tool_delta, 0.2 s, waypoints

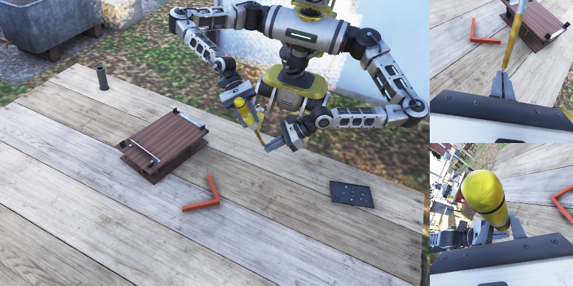R 152 663 785, 43 52 -74, -86 50 -14, 34. L 234 790 794, -74 67 -6, -7 1 100, 2. Base. Camera 921, 4 70 71, 100 -6 0

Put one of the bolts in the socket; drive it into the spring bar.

R500500500500500500490 L501499499500500500498 B500500500
